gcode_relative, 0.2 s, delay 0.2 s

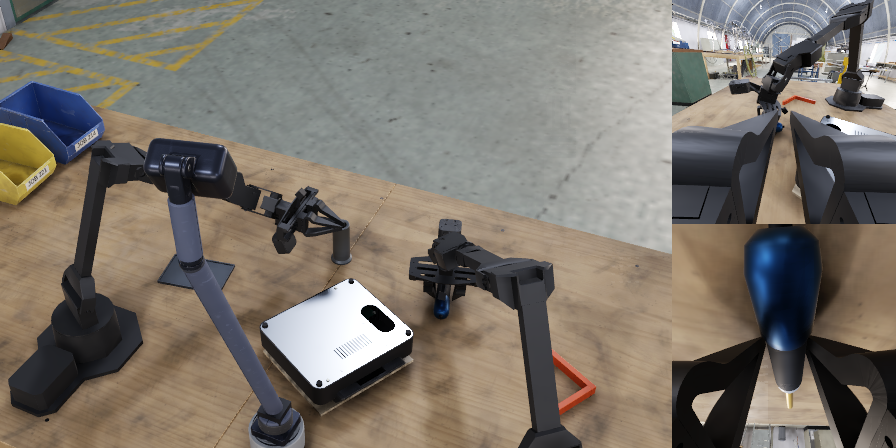R 479 -151 14, 31 8 -95, -26 97 -1, 34. L 406 65 185, 3 -100 -8, -100 -3 0, 11. Camera -810 -521 1282, 70 34 -63, 42 -91 -2

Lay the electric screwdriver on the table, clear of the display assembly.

T1 G91 G1 X0.3 Y0.3 Z-0.1 A0.1 B-0.1 C0.1 S44.2
